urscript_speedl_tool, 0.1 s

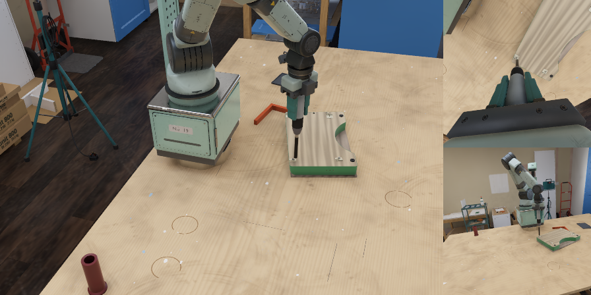R 183 767 1224, -1 100 1, 81 0 59, 32. Camera 1749, -3 58 81, 100 5 0

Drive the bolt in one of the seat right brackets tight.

speedl(in_tool([0.022, -0.002, 0.012, 0.00, 0.00, 0.00]), a=5)
rq_move(193)
